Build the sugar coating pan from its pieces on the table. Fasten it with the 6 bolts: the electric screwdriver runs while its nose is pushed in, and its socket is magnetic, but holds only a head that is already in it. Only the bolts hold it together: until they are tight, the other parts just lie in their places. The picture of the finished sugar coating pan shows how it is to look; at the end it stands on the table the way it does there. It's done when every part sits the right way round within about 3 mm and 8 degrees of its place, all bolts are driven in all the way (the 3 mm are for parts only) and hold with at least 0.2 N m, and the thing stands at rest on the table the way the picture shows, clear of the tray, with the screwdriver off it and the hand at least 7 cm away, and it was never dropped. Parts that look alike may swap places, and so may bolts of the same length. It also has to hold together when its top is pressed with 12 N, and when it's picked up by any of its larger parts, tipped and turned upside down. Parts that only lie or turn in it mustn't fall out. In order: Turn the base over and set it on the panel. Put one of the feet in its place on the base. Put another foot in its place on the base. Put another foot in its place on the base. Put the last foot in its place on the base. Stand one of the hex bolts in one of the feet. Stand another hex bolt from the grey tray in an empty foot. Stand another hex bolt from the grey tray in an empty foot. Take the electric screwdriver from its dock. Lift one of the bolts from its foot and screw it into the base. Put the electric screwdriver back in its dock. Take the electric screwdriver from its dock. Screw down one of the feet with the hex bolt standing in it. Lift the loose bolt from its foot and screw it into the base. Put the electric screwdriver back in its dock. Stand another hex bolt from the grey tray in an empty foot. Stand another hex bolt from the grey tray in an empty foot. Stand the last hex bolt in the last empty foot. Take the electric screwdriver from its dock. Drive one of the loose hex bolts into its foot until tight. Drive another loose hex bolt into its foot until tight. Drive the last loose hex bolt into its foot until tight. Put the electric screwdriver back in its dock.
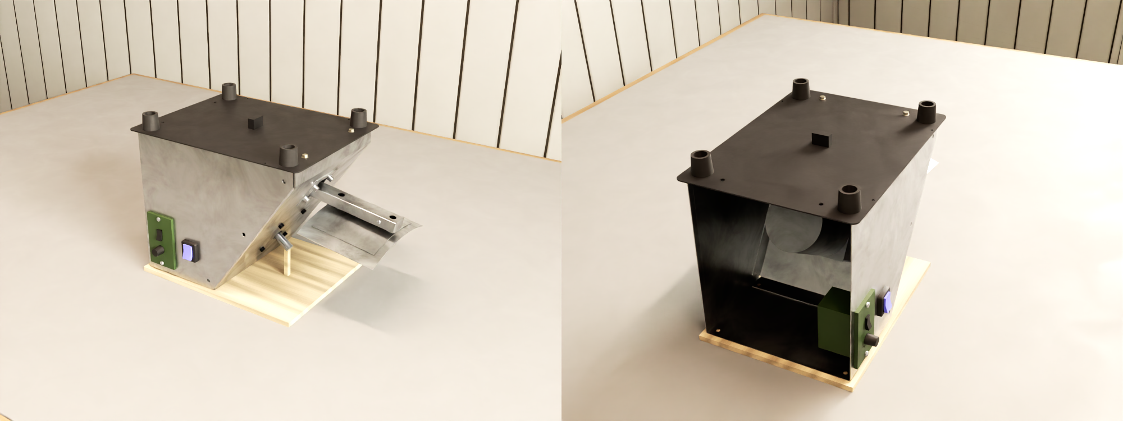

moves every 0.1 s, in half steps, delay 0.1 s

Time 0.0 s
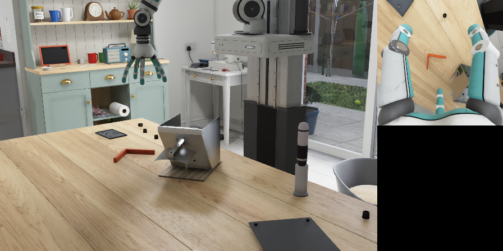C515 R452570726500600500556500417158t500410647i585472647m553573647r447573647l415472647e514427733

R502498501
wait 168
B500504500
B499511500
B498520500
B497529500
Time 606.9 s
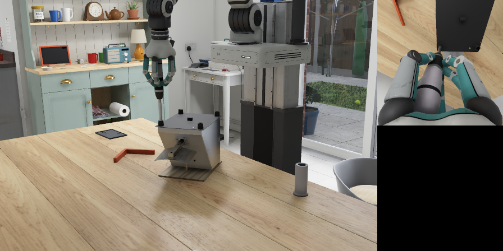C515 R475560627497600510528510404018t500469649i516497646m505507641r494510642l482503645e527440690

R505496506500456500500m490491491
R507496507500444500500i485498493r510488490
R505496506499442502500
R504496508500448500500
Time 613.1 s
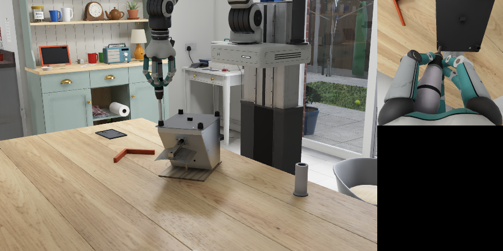C515 R475560627497599510527511404018t500469649i516497646m505508641r494510642l482503645e527440690

hold
hold
hold
hold
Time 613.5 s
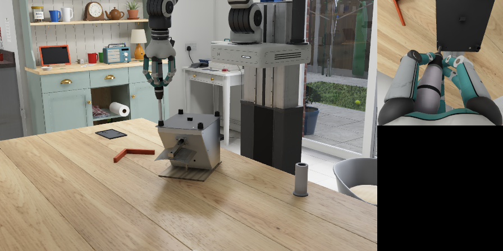C515 R475560627497599510527511404018t500469649i516497646m505508641r494510642l482503645e527440690

Ri486497493m487492490r512488489
hold
Ri486498493m487493491r510485487l526480487
hold
Rr511487489
Ri485500492m492487490r510489490l525480488
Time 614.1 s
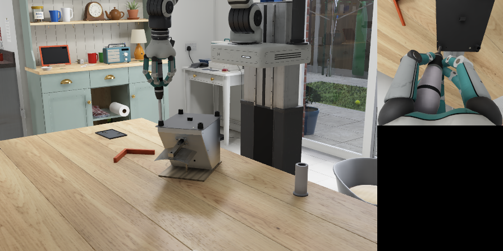C515 R475560627497599510527511404018t500469649i516497646m504508641r494509642l482503645e527440690

hold
Ri485498493m491491492
Rr510488490
hold
Rm490491491r511488489
hold
Rm489491491
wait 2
Ri486498493
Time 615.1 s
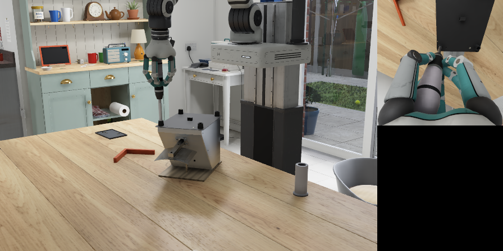C515 R475560627497599510527511404018t500469649i516497646m505508641r494510642l482504645e527440690

Rm488492491r512488489
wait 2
Ri486499493r510485487l526480488
Rm487492491
Ri486498493m487492490r510488489l525480488
Rr511488489
hold
Rm487492490
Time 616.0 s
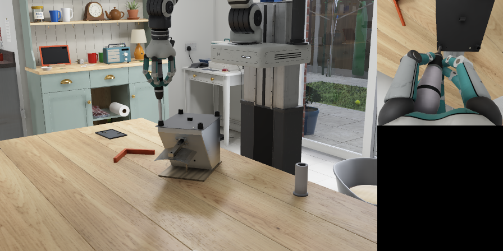C515 R475560627497599510527511404018t500469649i516497646m504508641r494510642l482503645e527440690

Ri486499493m487493490r511485487l526480487
R501496503
Ri487498494m486493490r511487489
R500496500
Ri485500492m492487490r511489490l525480488
Ri484501491r511485487l526481487
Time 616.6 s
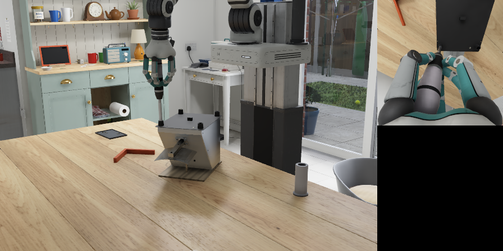C515 R475560626497599510527511404018t500469649i516497646m504508641r494510643l482503645e526440689

Ri486499493m492491492r510488489l525480488
R499496502
Ri486498493m490492492
hold
